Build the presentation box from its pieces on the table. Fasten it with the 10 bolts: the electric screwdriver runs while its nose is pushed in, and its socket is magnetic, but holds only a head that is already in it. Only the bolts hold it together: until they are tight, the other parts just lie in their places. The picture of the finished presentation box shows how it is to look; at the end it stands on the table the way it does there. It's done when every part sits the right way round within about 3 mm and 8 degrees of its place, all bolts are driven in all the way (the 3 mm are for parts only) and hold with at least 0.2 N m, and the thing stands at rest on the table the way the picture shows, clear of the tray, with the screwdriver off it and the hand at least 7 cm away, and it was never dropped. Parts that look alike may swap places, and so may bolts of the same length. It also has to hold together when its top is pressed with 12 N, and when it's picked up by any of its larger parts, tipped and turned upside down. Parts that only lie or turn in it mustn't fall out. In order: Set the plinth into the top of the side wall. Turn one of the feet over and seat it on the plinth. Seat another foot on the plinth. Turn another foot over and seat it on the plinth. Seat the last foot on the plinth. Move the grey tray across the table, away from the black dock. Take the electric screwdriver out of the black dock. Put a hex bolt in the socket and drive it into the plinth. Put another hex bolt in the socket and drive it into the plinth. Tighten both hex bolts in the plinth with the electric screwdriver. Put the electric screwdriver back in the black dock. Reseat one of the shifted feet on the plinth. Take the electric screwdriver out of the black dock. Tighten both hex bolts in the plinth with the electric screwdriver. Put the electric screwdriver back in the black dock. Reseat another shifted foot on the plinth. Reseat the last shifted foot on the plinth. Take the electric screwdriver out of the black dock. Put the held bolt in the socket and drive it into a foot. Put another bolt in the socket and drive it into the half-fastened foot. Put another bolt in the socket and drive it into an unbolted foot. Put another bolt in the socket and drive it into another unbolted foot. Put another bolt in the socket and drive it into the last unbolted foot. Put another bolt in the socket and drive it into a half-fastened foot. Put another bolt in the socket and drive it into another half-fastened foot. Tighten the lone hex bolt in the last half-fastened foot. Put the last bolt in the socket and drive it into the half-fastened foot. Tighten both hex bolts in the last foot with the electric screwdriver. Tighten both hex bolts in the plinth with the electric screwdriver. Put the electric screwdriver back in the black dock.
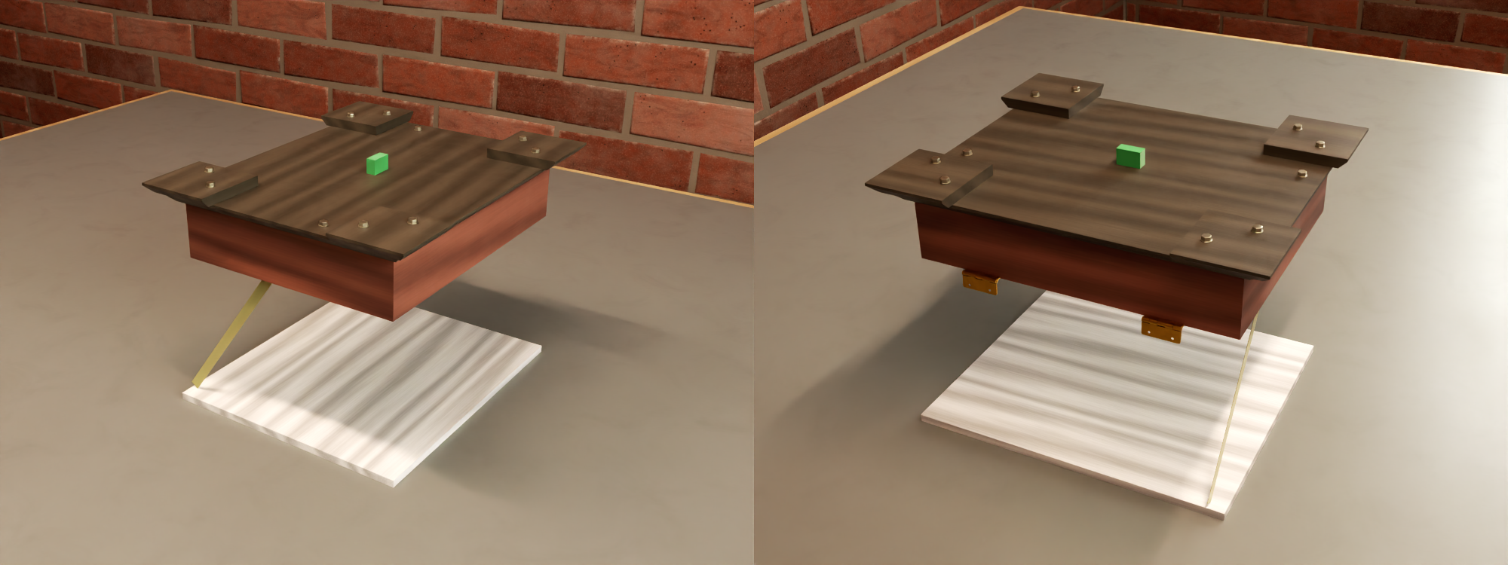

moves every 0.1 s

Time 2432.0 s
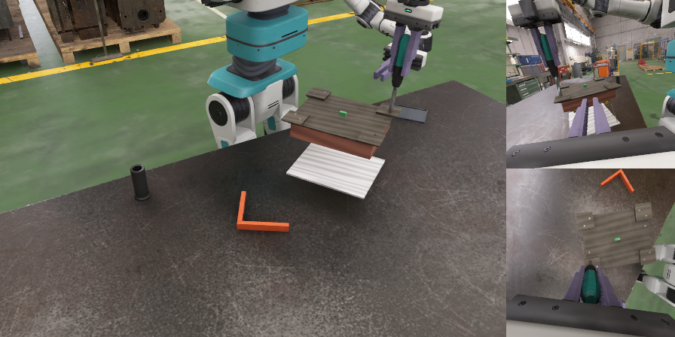C537 R595625521495600495431500573027e524564525 L596648565431514429428500569013e611637681

hold
hold
hold
hold
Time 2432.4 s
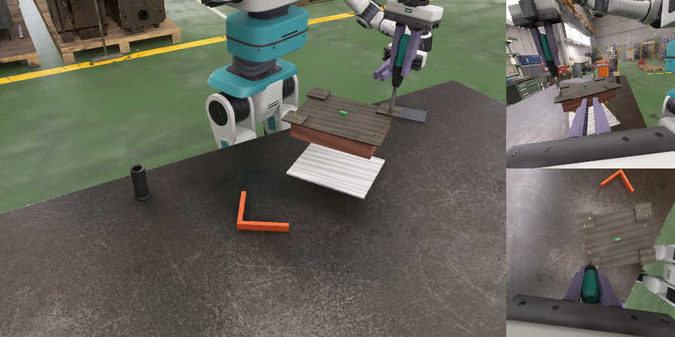C537 R595625521495600495431500573027e524564525 L596648565431514429428500569013e611637681

hold
hold
hold
hold
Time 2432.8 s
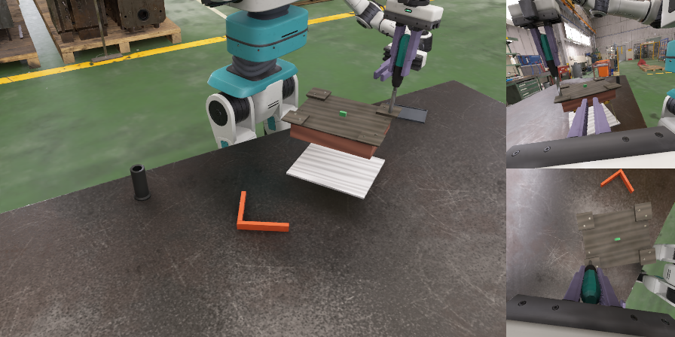C537 R595625521495600495431500573027e524564525 L596648565431514429428500569013e611637681

hold
hold
hold
hold
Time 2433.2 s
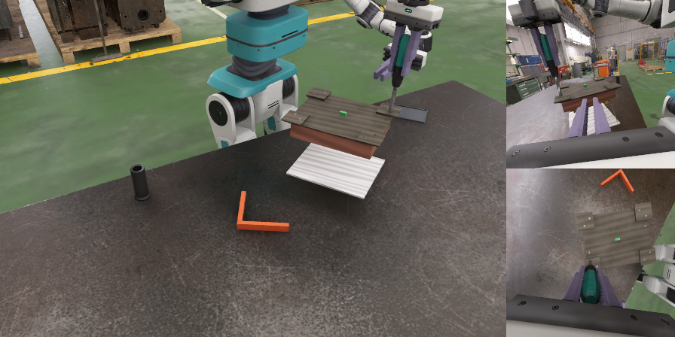C537 R595625521495600495431500573027e524564525 L596648565431514429428500569013e611637681

hold
hold
hold
hold
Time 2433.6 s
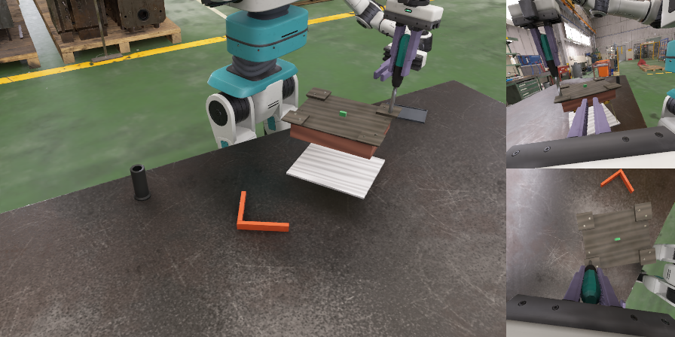C537 R595625521495600495431500573027e524564525 L596648565431514429428500569013e611637681

hold
hold
hold
hold
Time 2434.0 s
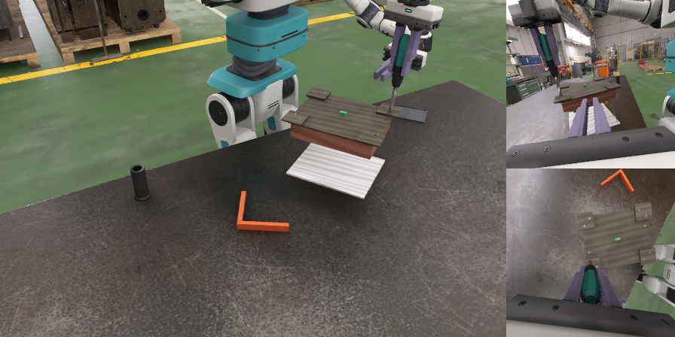C537 R595625521495600495431500573027e524564525 L596648565431514429428500569013e611637681

hold
hold
hold
hold
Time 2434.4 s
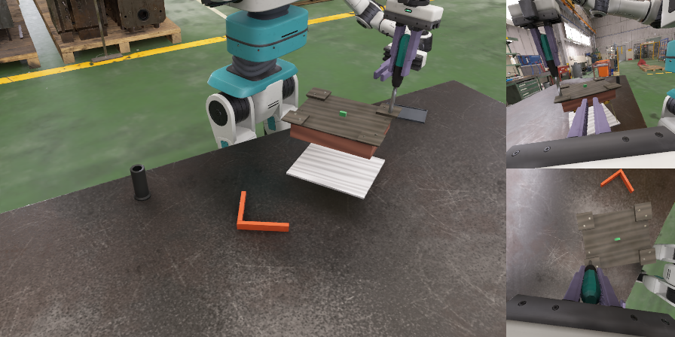C537 R595625521495600495431500573027e524564525 L596648565431514429428500569013e611637681

hold
hold
hold
hold
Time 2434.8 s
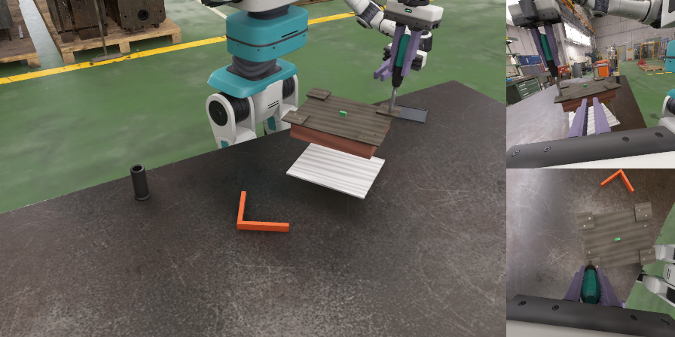C537 R595625521495600495431500573027e524564525 L596648565431514429428500569013e611637681

hold
hold
hold
hold
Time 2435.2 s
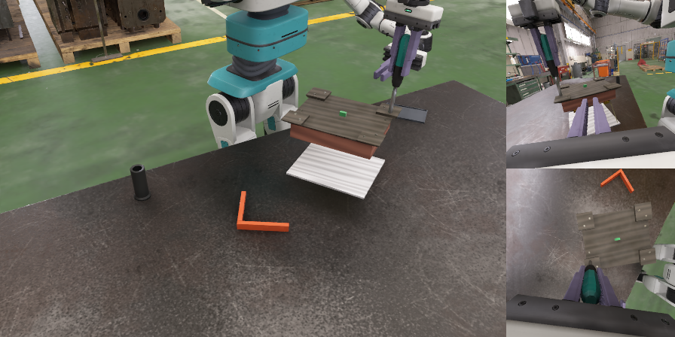C537 R595625521495600495431500573027e524564525 L596648565431514429428500569013e611637681

hold
R500498500
R500497500
R500495500500498500500
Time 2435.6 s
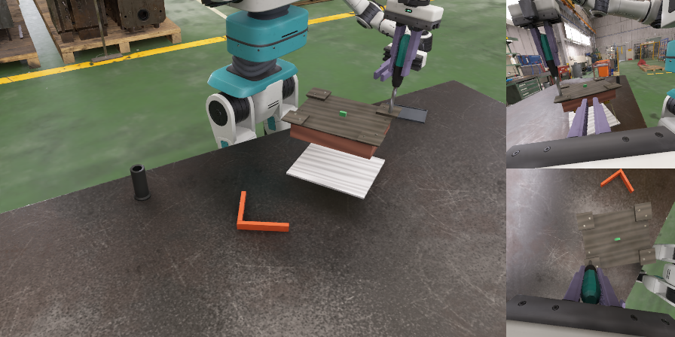C537 R595625520495600496431500573027e524564525 L596648565431514429428500569013e611637682

R500494501500494500500
R500494500501482501500
R500497500502468502500
R500499500503459502500
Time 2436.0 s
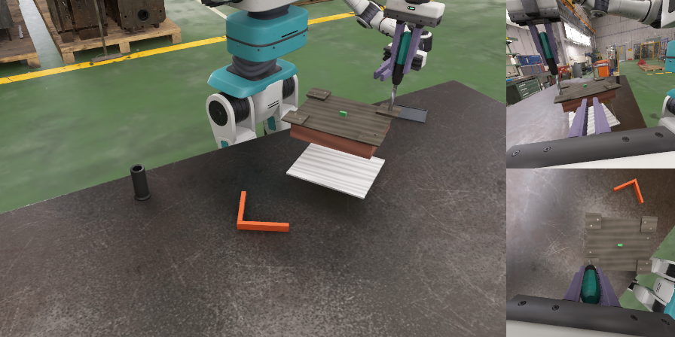C537 R595623521495600496414497551027e524564526 L596648565431514429428500569013e611637682

R500500500503455502500
R500500500503453502500
R500500501503453501500
R500500500503453501500
